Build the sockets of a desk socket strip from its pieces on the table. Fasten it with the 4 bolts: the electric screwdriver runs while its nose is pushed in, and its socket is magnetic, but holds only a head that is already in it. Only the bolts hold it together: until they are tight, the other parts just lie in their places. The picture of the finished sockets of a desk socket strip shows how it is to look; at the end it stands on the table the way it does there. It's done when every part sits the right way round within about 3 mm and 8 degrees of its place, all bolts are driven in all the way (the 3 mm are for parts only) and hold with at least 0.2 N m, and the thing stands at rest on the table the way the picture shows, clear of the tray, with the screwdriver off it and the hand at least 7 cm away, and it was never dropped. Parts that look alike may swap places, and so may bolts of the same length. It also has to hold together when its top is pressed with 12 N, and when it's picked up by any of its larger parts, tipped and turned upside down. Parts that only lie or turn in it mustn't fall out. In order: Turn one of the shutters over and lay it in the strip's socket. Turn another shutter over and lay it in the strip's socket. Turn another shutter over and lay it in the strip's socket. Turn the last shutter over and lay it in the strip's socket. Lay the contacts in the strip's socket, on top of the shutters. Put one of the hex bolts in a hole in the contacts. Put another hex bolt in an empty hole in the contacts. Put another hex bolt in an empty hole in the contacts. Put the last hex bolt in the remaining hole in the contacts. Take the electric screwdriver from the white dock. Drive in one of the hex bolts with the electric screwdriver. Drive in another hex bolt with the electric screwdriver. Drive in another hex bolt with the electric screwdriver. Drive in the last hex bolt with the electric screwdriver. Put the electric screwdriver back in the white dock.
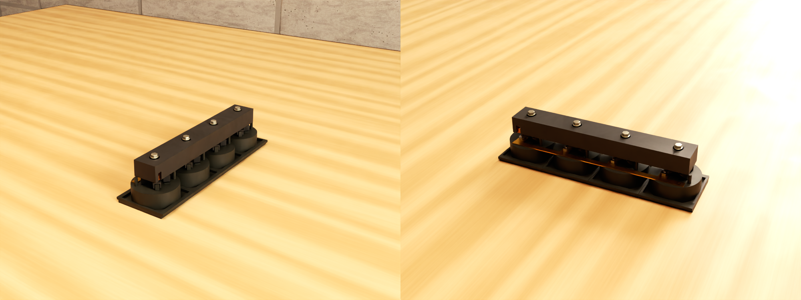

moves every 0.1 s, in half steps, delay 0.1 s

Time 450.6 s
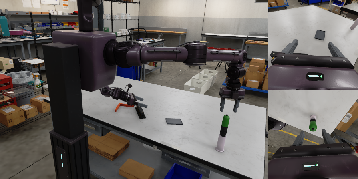C521 R628620480500600500600500493060e561539450 L524649568591538516517500401105e409583598

hold
R496498498
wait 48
L494498500
L487494501
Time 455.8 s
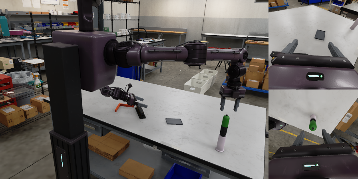C521 R628619480500600500600500493060e561539450 L524649568591538516517500401105e409583598

L479488503
L463484504
L447480505
L433474507
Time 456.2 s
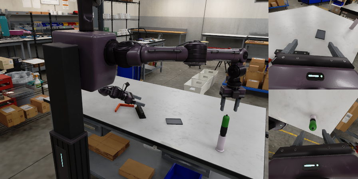C521 R628619480500600500600500493060e561539450 L518647569591538516517500401105e405581599

L429470511e432482511
L433474510e428488504
L444478508
L460484504
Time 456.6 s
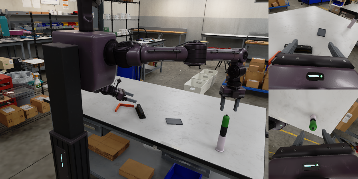C521 R628619480500600500600500493060e561539450 L504641571591538516517500401105e390577602

L474490502
L487494501
hold
hold
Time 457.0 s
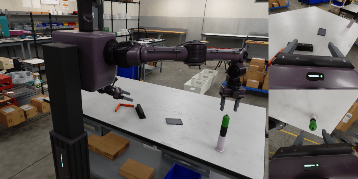C521 R628619480500600500600500493060e562539451 L499639571591538516517500401105e384575602

hold
hold
hold
hold
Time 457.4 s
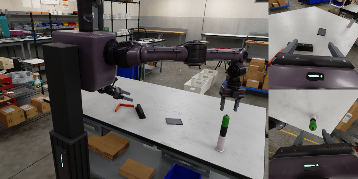C521 R628619480500600500600500493060e562539450 L499639571591538516517500401105e384575602

hold
hold
hold
hold
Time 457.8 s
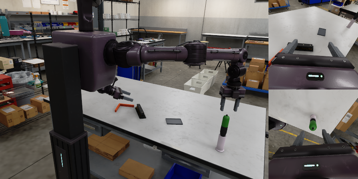C521 R628619480500600500600500493060e562539450 L499639571591538516517500401105e384575602

done
